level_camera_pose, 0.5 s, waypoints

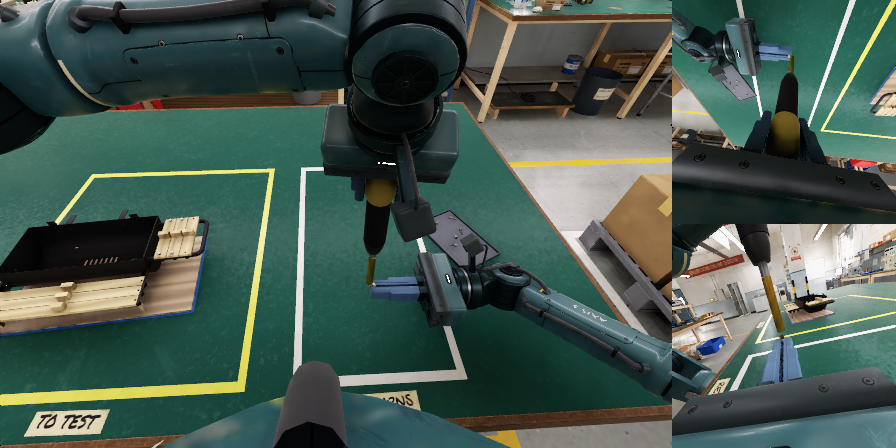R 66 436 288, -100 -3 -5, -5 1 100, 2. L 51 241 293, 6 90 43, -99 0 13, 35. Base. Camera 507, 0 71 71, 100 0 0
R516609322400497495495501600002 L513560323506590543401500513035 B500500500

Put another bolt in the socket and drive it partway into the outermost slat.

R515607322400497495495501600000 L513560323506590543401500513000
